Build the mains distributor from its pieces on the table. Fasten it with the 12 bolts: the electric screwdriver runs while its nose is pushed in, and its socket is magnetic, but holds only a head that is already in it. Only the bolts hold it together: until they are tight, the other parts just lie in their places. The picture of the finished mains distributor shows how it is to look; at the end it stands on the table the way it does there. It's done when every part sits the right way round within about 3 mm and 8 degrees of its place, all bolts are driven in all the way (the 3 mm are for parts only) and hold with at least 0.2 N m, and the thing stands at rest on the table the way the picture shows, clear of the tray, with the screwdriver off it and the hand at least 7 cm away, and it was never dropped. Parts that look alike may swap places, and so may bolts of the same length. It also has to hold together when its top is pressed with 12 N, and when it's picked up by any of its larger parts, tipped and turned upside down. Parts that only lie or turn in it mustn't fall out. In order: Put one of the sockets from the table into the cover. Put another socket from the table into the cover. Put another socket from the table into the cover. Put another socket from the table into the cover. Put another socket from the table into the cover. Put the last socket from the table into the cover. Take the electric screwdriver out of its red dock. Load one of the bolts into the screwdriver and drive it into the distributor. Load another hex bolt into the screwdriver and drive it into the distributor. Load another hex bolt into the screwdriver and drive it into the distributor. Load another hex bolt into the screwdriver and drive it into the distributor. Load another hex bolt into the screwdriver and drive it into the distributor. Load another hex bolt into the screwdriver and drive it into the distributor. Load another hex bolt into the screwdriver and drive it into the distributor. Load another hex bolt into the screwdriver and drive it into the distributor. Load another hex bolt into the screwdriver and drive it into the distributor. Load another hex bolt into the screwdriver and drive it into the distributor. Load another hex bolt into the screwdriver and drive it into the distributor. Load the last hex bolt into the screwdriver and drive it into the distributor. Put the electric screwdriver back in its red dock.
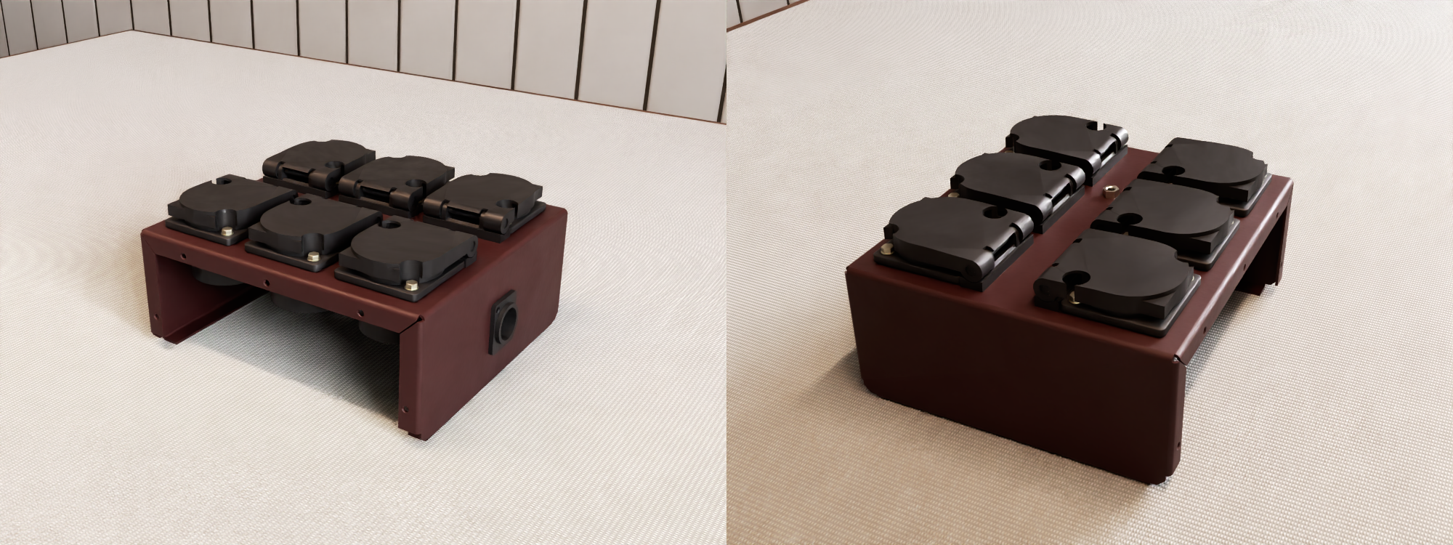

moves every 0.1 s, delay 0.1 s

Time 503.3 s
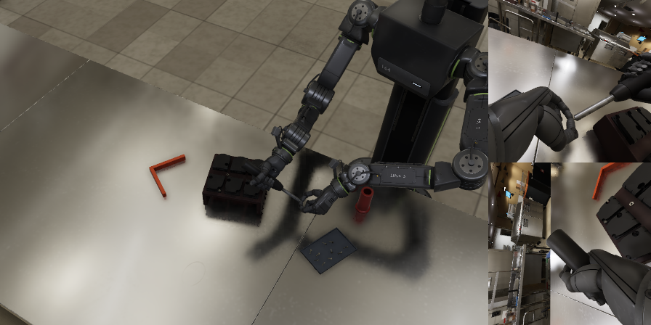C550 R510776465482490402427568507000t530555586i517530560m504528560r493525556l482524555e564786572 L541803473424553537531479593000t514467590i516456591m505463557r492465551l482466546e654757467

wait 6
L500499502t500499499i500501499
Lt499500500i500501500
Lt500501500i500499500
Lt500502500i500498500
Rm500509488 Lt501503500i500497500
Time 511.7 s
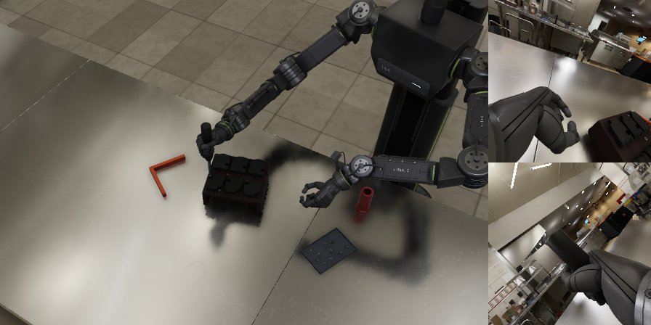C550 R473764487509493401401487493000t530555586i516530560m505528559r493525556l482524555e540773590 L542795474424553537531479593002t514471590i515450592m505464562r492466555l482467550e655752465

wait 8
Ri502507487
hold
hold
hold
hold
hold
R502500501
R503503501
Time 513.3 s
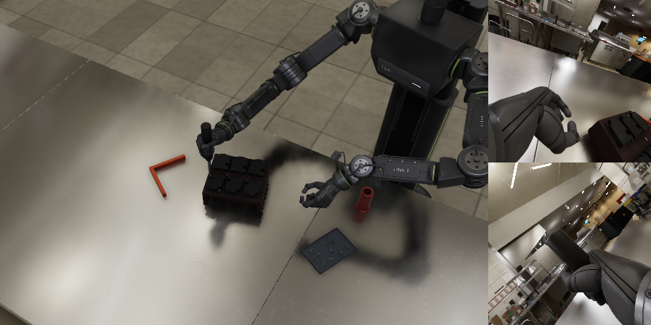C550 R473764487509493401401487493000t530555586i517530560m505528560r493525556l482524555e540773590 L542795474424553537531479593002t514471590i515450592m505464562r492466555l482467550e655752465

R503507501
R503508500
R502507500
R501504500
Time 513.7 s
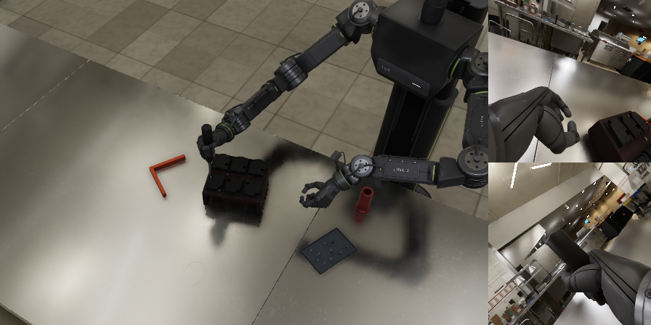C550 R474766487509493401401487492000t530555586i517530560m505528560r493525556l482524555e541774589 L542795474424553537531479593002t514471590i515450592m505464562r492466555l482467550e655752465

R501502501
R501500501
R501500501
hold
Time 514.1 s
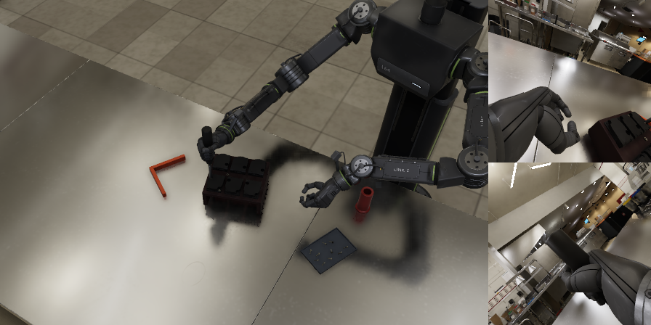C550 R474768487509493401401487492000t530555586i517530560m505528560r493525556l482524555e542775589 L542795474424553537531479593002t514471590i515450592m505464562r492466555l482467550e655752465

R502500500
hold
Ri501507487
hold
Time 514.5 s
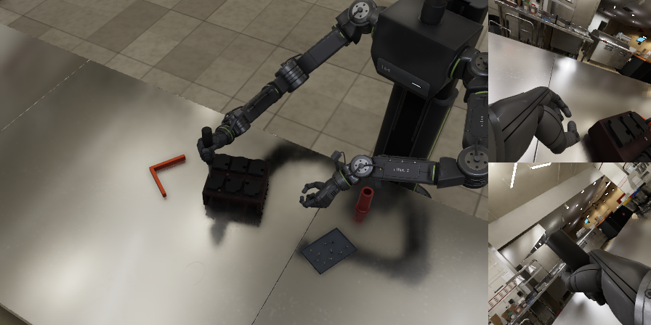C550 R474768487509493401401486492000t530555586i517530560m505528560r493525556l482524555e542775588 L542795474424553537531479593002t514471590i515450592m505464562r492466555l482467550e655752465

R501499501
R501499501
hold
hold
hold
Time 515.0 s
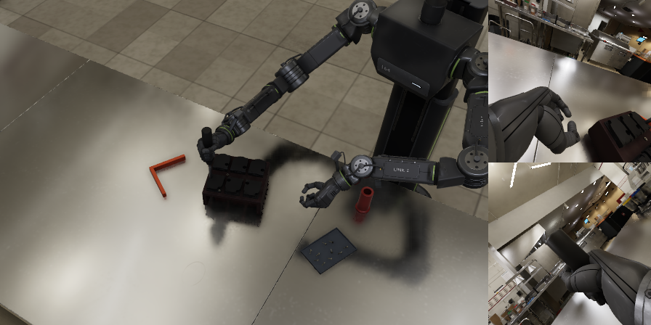C550 R474769487508493401401487492000t530555586i516530560m505528560r493525556l482524555e542775588 L542795474424553537531479593002t514471590i515450592m505464562r492466555l482467550e655752465

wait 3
R501500501t498504497
R501501501
R501502501
R502502501
R502502501
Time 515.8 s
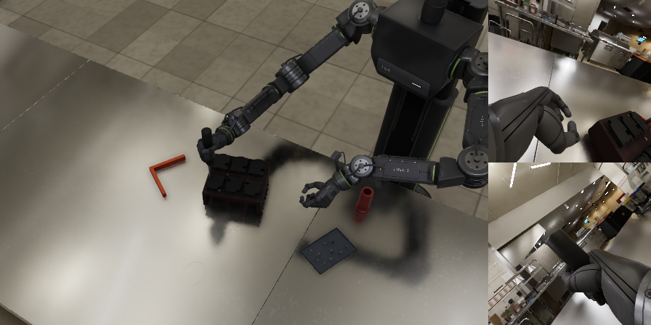C550 R474769487508493401401487493000t530555585i516530560m505528560r493525556l482524555e542775588 L542795474424553537531479593002t514471590i515450592m505464562r492466555l482467550e655752465

R502502501
R502503500
R502504500
hold
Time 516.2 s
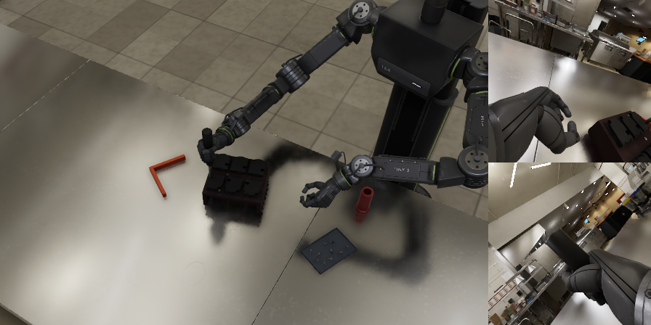C550 R474770487509493401401486492000t530555585i516530560m505528560r493525556l482524555e542775588 L542795474424553537531479593002t514471590i515450592m505464562r492466555l482467550e655752465

R501503500
hold
hold
hold
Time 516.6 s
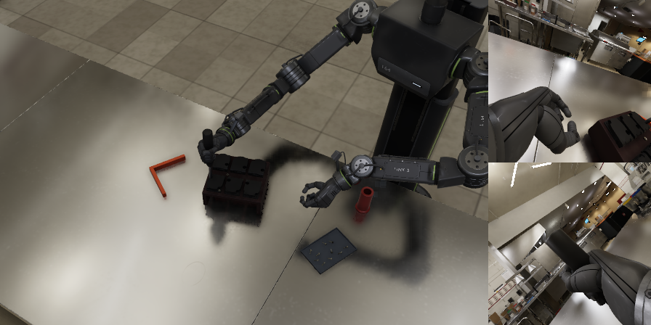C550 R474771487509494401401486492000t530555585i516530560m505528560r493525556l482524555e542775587 L542795474424553537531479593002t514471590i515450592m505464562r492466555l482467550e655752465

R500503501
hold
Rt498503498
hold
